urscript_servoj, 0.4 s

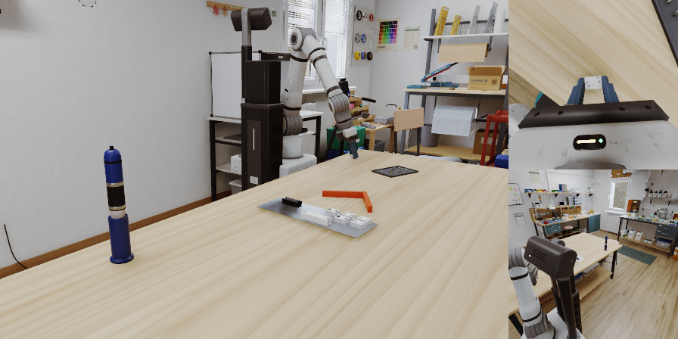R joints 112 9 132 32 35 -92, -21 -390 791, 24 -24 -94, -72 -70 -1, 31. Torso joints 306. Base. Camera -1534 -1088 1147, 75 61 -25, 63 -77 0
servoj([1.9502, 0.1561, 2.3053, 0.5594, 0.6187, -1.6017])
rq_move(183)
set_torso([0.306])
set_base([0.000, 0.000, 0.0000])

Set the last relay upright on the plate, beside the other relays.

servoj([1.7047, 0.2501, 2.1292, -0.1385, 0.8480, -0.8036])
rq_move(199)
set_base([0.000, 0.000, 0.0002])
